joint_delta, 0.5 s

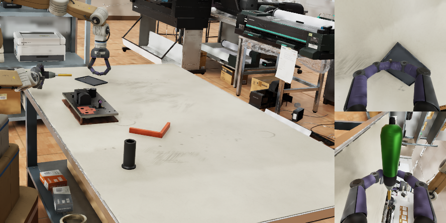R joints 31 19 -70 92 -23 9 27, 289 116 852, 2 99 -16, -3 16 99, 27, tips 0 -22 145, 0 21 146. L joints 86 14 -117 26 -72 22 110, 520 345 806, 0 0 -100, -100 -6 0, 0, tips 0 8 129, 0 -6 130. Torso joints 479. Base. Camera 832 -2004 1457, 2 94 -33, 100 1 8

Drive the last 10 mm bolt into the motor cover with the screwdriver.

R501502501507499495504485t500528486i500462481 L566505505739516444325500t500497498i500505497 T498 B500500500
